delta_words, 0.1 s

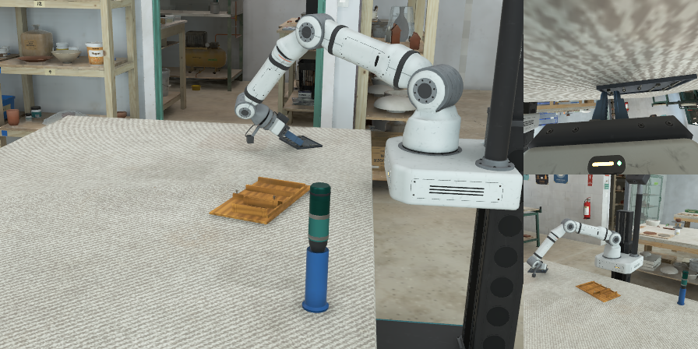R 132 552 2164, 79 58 21, -25 0 97, 11. Base. Camera 1335, 0 30 95, 100 -1 0

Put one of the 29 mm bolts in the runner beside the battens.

R right 1 down 2 near 1 ccw 1 B500500500
